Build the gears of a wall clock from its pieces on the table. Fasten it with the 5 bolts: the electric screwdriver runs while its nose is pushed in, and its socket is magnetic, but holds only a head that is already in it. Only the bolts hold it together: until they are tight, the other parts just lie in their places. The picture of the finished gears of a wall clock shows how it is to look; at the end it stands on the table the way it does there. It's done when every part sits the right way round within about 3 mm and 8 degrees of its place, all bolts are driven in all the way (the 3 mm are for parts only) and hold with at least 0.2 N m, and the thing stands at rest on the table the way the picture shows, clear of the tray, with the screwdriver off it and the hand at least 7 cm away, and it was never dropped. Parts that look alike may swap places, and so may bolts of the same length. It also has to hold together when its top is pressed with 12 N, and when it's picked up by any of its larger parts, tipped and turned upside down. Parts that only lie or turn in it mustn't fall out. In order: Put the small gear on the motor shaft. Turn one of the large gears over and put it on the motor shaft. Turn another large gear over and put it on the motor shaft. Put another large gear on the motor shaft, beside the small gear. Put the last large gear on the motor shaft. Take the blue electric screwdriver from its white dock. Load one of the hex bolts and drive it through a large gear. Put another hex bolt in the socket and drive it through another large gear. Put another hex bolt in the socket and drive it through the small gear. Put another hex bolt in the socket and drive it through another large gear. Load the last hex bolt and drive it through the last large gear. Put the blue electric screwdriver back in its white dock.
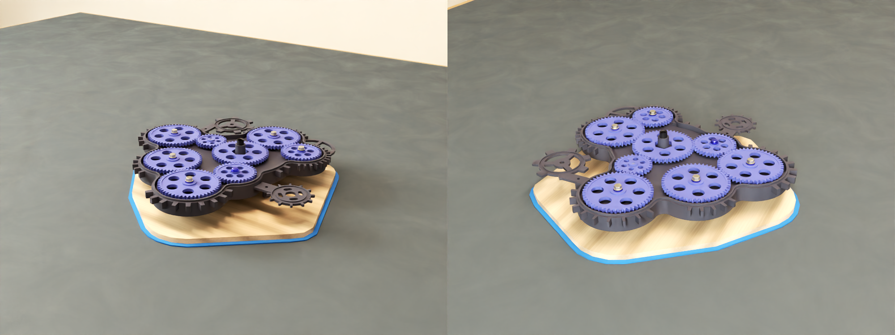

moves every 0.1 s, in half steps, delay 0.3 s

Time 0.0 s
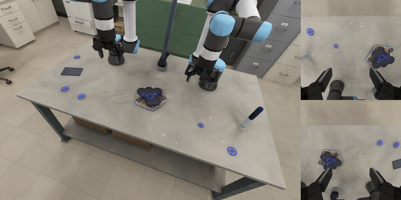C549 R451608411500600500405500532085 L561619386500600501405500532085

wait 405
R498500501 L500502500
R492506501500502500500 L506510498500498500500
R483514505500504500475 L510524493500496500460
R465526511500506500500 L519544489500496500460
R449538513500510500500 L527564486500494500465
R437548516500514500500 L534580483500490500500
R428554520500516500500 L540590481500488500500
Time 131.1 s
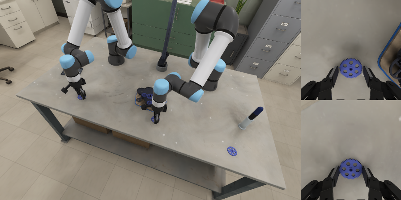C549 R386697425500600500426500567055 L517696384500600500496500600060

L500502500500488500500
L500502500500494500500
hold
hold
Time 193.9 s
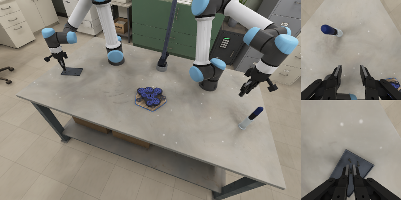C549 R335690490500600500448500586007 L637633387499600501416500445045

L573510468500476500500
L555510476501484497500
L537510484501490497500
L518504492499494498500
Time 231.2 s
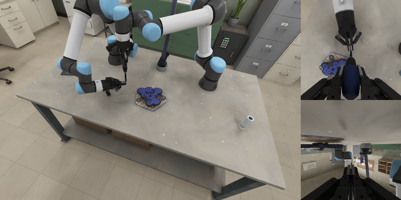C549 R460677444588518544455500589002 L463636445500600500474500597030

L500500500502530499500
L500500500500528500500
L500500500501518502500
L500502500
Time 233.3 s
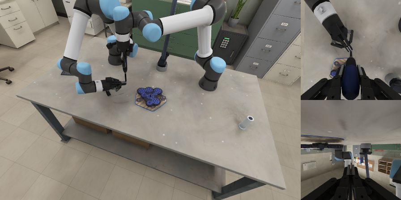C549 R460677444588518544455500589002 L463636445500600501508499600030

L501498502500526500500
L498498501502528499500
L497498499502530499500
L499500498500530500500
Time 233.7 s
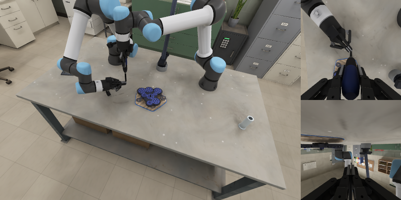C549 R460677444588518544455500589002 L463636445500600500520500598030

L500500500500530500500
L500498500500528500500
L500500500502518499500
hold
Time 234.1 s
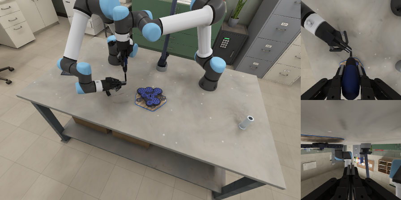C549 R460677444588518544455500589002 L463636445500600501541499591030

L500502500
L501502502500500500500
hold
hold
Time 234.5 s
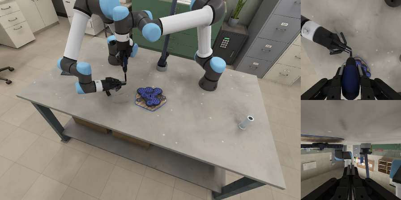C549 R460677444588518544455500589002 L463636445500600501553499584030

L500500500
hold
hold
hold
hold
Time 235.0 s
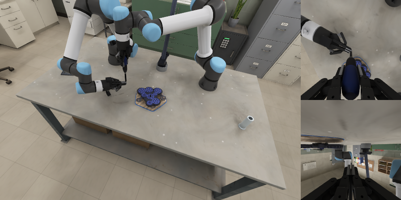C549 R460677444588518544455500589002 L463636445500600501554499584030

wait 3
L500498500
L500496500
L498496501502506499500
L498498501502512499500
L498498501500518500500
L499498498500522500500
L500498500500526500500
L502500499500528500500
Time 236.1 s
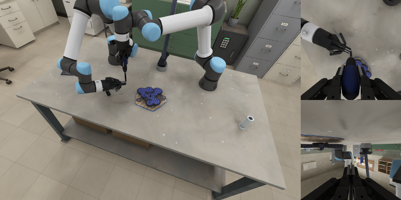C549 R460677444588518544455500589002 L463636445501600501557498582030

L500500500500530500500
L500498500500530500500
L500498500500530500500
L500498500500526500500
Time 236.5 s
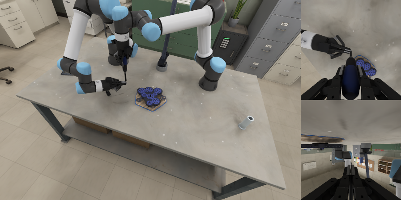C549 R460677444588518544455500589002 L463636445501600501574498567030

L500500500500516500500
L500502500
hold
hold
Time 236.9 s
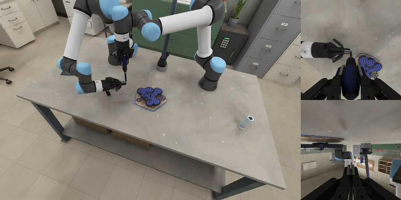C549 R460677444588518544455500589002 L463636445501600501586498550030

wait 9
L498498501
L498496501500502500500
L500496500500506500500
L502498499500512500500
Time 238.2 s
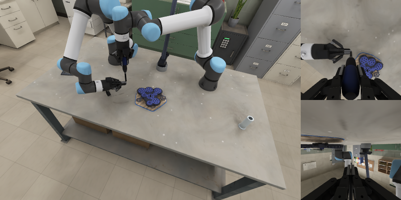C549 R460677444588518544455500589002 L462636445501600501587498550030

L502498499500518500500
L500498500500522500500
L498498501500526500500
L498498501500530500500
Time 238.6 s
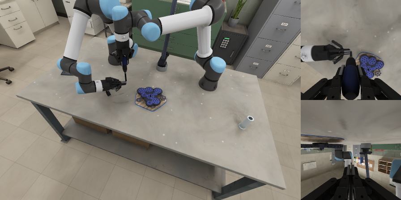C549 R460677444588518544455500589002 L463636445501600501591498542030

L498498501500530500500
L498498501501530502500
L500498500501530502500
L500498500500526500500
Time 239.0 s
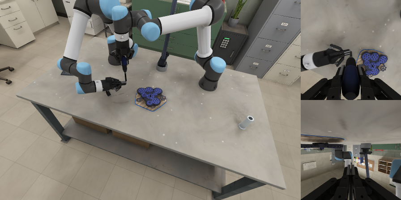C549 R460677444588518544455500589002 L462636445502600501598498521030

L500500500500514500500
L500502500
hold
hold
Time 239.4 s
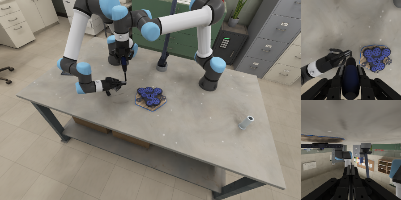C549 R460677444588518544455500589002 L462636445501600501600499503030

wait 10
L500496500
L500494500
L500490500500496500500
L500488500500490500500
L500490500500482500500
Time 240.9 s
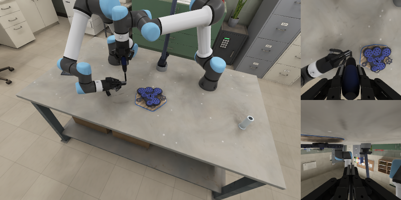C549 R460677444588518544455500589002 L462636445501600502600499503030

L502492499500476500500
L502496499500470500500
L502498499500466500500
L502498499500466500500
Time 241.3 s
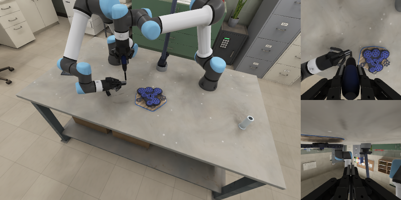C549 R460677444588518544455500589002 L462634445501600502599499513030

L501498497500466500500
L501498497500464500500
L502498499500464500500
L502498499500466500500
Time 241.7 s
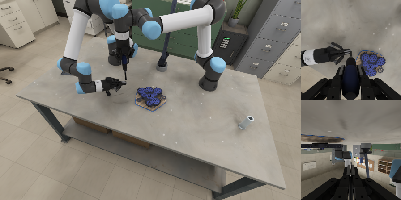C549 R460677444588518544455500589002 L463634445501600502591499541030

L502498499499466498500
L502498499500464500500
L502498499500464500500
L501500497500466500500
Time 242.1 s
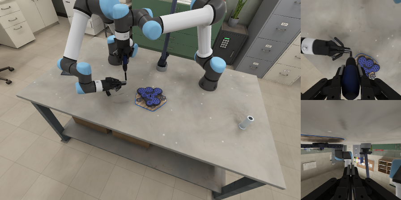C549 R460677444588518544455500589002 L463634444501600501577498564030

L502500499500466500500
L502498499500464500500
L502498499500464500500
L502500499500466500500
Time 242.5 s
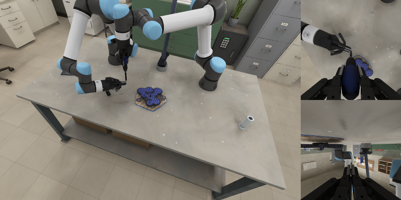C549 R460677444588518544455500589002 L463634444500600501559499581030

L502498499500466500500
L501498497500466500500
L501498497500464500500
L502498499500464500500
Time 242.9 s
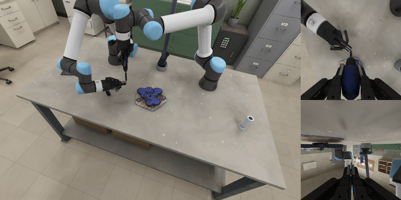C549 R460677444588518544455500589002 L464634444500600501535499594030

L502498499500466500500
L502500499500466500500
L502500499500466500500
L502498499500466500500
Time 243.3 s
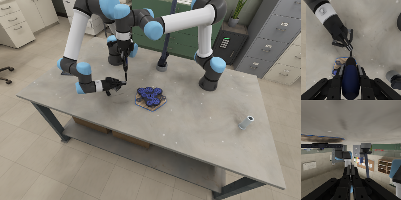C549 R460677444588518544455500589002 L464634444500600501508499600030

L502498499500464500500
L502498499500464500500
L502498499500466500500
L502498499500466500500
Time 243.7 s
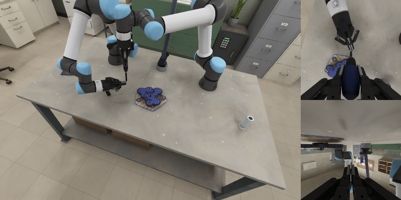C549 R460677444588518544455500589002 L465634443500600501478499597030

L501500497500464500500
L501500497500464500500
L502498499500466500500
L502498499500466500500
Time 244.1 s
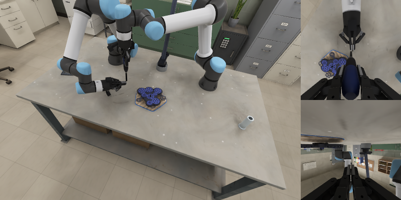C549 R460677444588518544455500589002 L465634443500600500455499589030

L502498499500468500500
L502498499500470500500
L502498499500476500500
L502498499500484500500
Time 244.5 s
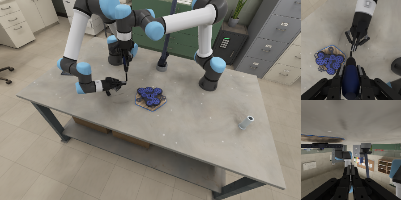C549 R460677444588518544455500589002 L465634443500600500431500572030

L500498500500492500500
hold
hold
hold
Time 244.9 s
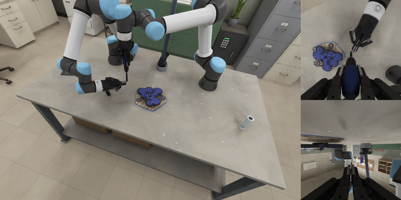C549 R460677444588518544455500589002 L466634443500600500422500562030

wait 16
L498500501
L497500503
L496502506
L492506508
L491508508
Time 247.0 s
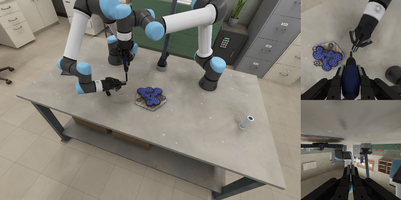C549 R460677444588518544455500589002 L465634443500600500422500562030

L492506506
L495504504
hold
L501500502
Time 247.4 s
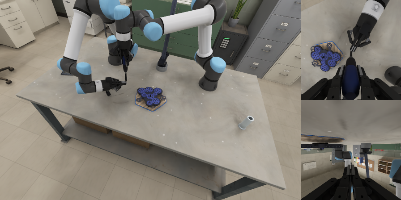C549 R460677444588518544455500589002 L464636445500600500422500562030

L503500501
L503502501
L501502502
L498500501499502498500
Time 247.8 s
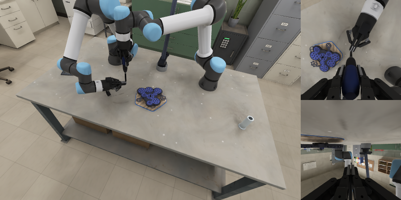C549 R460677444588518544455500589002 L463636445500600500422500562030

L498500501499508498500
L499500498500516500500
L499498498500522500500
L499498498500526500500
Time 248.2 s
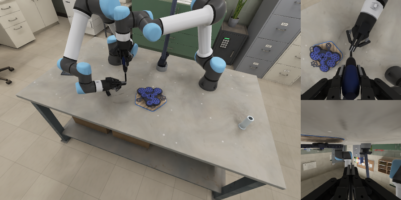C549 R460677444588518544455500589002 L463636445500600500423500564030

L502498499500528500500
L502498499500530500500
L500498500500530500500
L500498500500530500500
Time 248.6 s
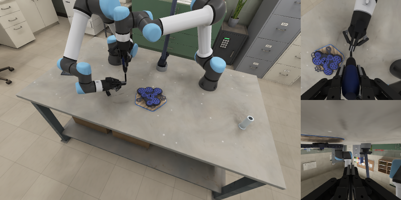C549 R460677444588518544455500589002 L463637445500600500435500576030

L500498500500528500500
L500498500500520500500
L500500500
hold
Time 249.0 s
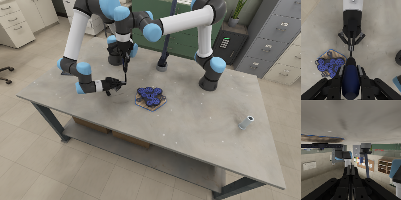C549 R460677444588518544455500589002 L463637445500600500454500589030

L500500500
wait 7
R500500500500500500508
hold
hold
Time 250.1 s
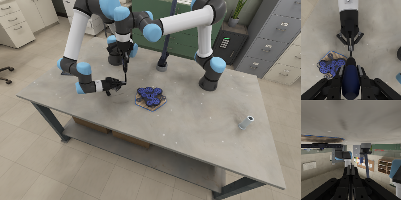C549 R460677444588518544455500589002 L463637445500600500460500592030

hold
hold
L500494500
L500492500
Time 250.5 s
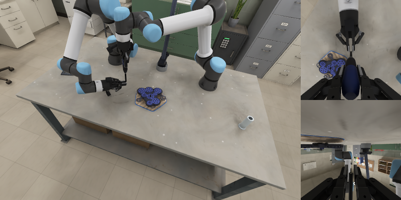C549 R460677444588518544455500589014 L463637445500600500460500592030

L500494500
hold
L500498500
hold
hold
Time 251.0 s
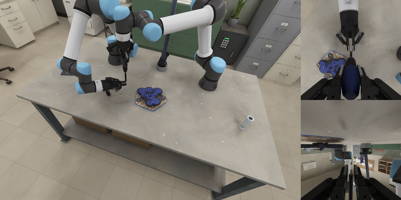C549 R460677444588518544455500589014 L463636445500600500460500592030

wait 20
R497500499 L503498501
R491500495 L508496503
R479500496496500500495 L520496502500494500500
R462502499487498499500 L539500499500486500500
R446502506472498501500 L559506494500476500500
R429502518458496503500 L575510487500464500500
R417502529444492507500 L583516481500458500500
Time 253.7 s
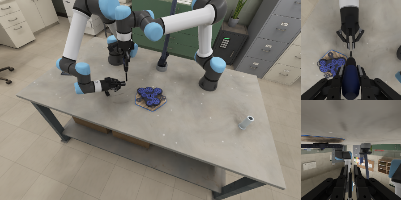C549 R458677443588519544455501589007 L466636446500600500458500591030

R408502540435490511500 L580522478499458498500
R406504545434486513500 L566526482501464497500
R406504545435484517500 L549528487499474498500
R405504541437480521500 L532524493499484498500
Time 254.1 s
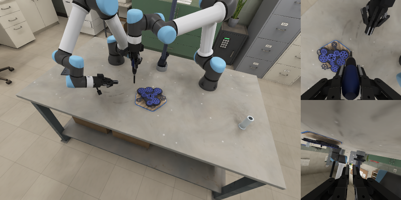C549 R443678447586533539452527583008 L481639443499600500437499578030

R403504538441478525500 L514518496
R404504535449478529500 L502510499
R405504532454476531500 L498504501500500500500
R407504532460474533500
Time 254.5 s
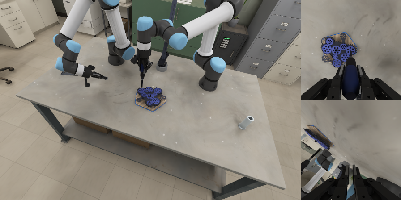C549 R419679457576561523437558552008 L493645440500600500422500562030

R408502533464474533500 L500498500
R410500539468474536500
R412500544473474538500
R413500551478474540500
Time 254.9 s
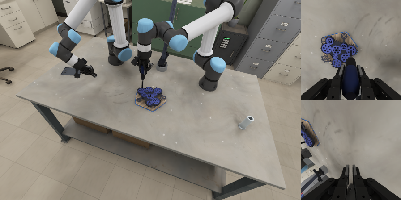C549 R398679465557581510419555519008 L493646440500600500422500562030

R415504556483474540500
R420512557489474540500
R425524552493474540500
R436532543496478537500
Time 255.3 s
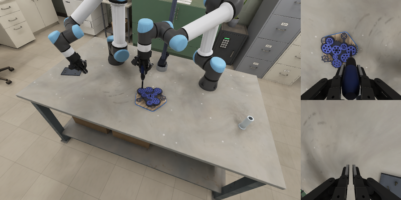C549 R379680475532595501406532493008 L493646440500600500422500562030

R449536533499484529500
R466534521502490519500
R481526511501494513500
R491514504
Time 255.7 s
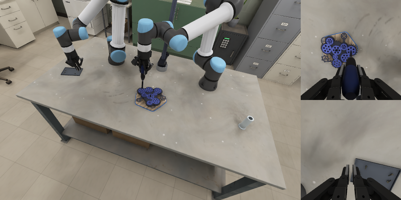C549 R365684485509600499403509477008 L493646440500600500422500562030

hold
hold
hold
hold
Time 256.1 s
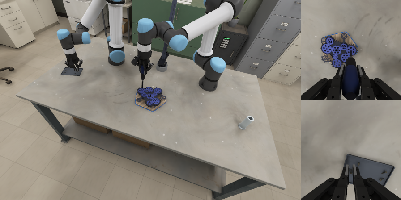C549 R360690488500600500404500472008 L493646440500600500422500562030

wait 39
R500504504 L500500500
R498508510 L500502500
R497512512 L500506500
R495516513 L500510500
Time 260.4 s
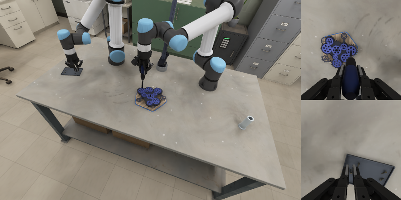C549 R360690488500600500404500472008 L493646440500600500422500562030

R497518512 L500510500
R498516510 L500508500
R498510505 L500506500
R500506500 L500504500
